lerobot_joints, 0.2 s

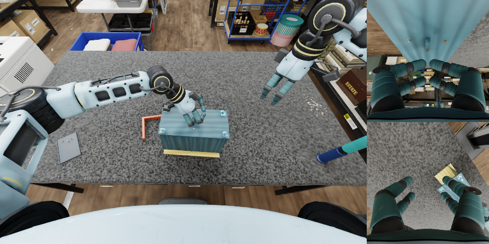R joints 91 65 -79 107 -86 101 88, 453 -294 1103, 0 0 -100, -70 71 0, 56, tips 19 -36 131, 19 36 131, -19 36 131, -19 -36 131. L joints 73 29 -86 99 -87 52 59, 438 -71 989, -4 -63 -77, 100 -6 0, 4, tips 19 10 109, 19 -10 109, -19 -10 110, -19 10 109. Torso joints 767. Base. Head 0 58. Camera 123 0 1452, 53 0 -85, 0 -100 0
{"right_j1.pos": 91.0, "right_j2.pos": 65.0, "right_j3.pos": -78.9, "right_j4.pos": 106.8, "right_j5.pos": -86.1, "right_j6.pos": 101.5, "right_j7.pos": 87.6, "right_grip.pos": 50, "right_thumb_x.pos": 18.7, "right_thumb_y.pos": -36.2, "right_thumb_z.pos": 130.7, "right_index_x.pos": 18.6, "right_index_y.pos": 35.5, "right_index_z.pos": 131.2, "right_middle_x.pos": -18.6, "right_middle_y.pos": 35.9, "right_middle_z.pos": 130.9, "right_ring_x.pos": -18.6, "right_ring_y.pos": -35.8, "right_ring_z.pos": 130.8, "left_j1.pos": 72.5, "left_j2.pos": 28.9, "left_j3.pos": -86.2, "left_j4.pos": 98.5, "left_j5.pos": -86.7, "left_j6.pos": 52.2, "left_j7.pos": 59.0, "left_grip.pos": 4, "left_thumb_x.pos": 18.6, "left_thumb_y.pos": 10.0, "left_thumb_z.pos": 109.4, "left_index_x.pos": 18.6, "left_index_y.pos": -10.2, "left_index_z.pos": 109.1, "left_middle_x.pos": -18.6, "left_middle_y.pos": -10.4, "left_middle_z.pos": 109.5, "left_ring_x.pos": -18.6, "left_ring_y.pos": 10.1, "left_ring_z.pos": 109.1, "t1.pos": 766.8, "forward.pos": 0.0, "left.pos": 0.0, "turn_left.pos": 0.0, "pan.pos": 0.1, "tilt.pos": 58.1}

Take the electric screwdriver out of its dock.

{"right_j1.pos": 91.0, "right_j2.pos": 65.0, "right_j3.pos": -78.9, "right_j4.pos": 106.8, "right_j5.pos": -86.1, "right_j6.pos": 101.5, "right_j7.pos": 87.5, "right_grip.pos": 50, "right_thumb_x.pos": 18.7, "right_thumb_y.pos": -36.4, "right_thumb_z.pos": 130.8, "right_index_x.pos": 18.6, "right_index_y.pos": 35.8, "right_index_z.pos": 131.2, "right_middle_x.pos": -18.6, "right_middle_y.pos": 36.3, "right_middle_z.pos": 131.0, "right_ring_x.pos": -18.6, "right_ring_y.pos": -35.6, "right_ring_z.pos": 130.8, "left_j1.pos": 78.7, "left_j2.pos": 22.2, "left_j3.pos": -89.3, "left_j4.pos": 95.6, "left_j5.pos": -89.7, "left_j6.pos": 60.4, "left_j7.pos": 66.6, "left_grip.pos": 5, "left_thumb_x.pos": 18.6, "left_thumb_y.pos": 11.0, "left_thumb_z.pos": 109.4, "left_index_x.pos": 18.6, "left_index_y.pos": -11.1, "left_index_z.pos": 109.8, "left_middle_x.pos": -18.6, "left_middle_y.pos": -10.7, "left_middle_z.pos": 109.5, "left_ring_x.pos": -18.6, "left_ring_y.pos": 10.2, "left_ring_z.pos": 109.0, "t1.pos": 766.8, "forward.pos": 0.0, "left.pos": 0.0, "turn_left.pos": 0.0, "pan.pos": 0.0, "tilt.pos": 58.0}
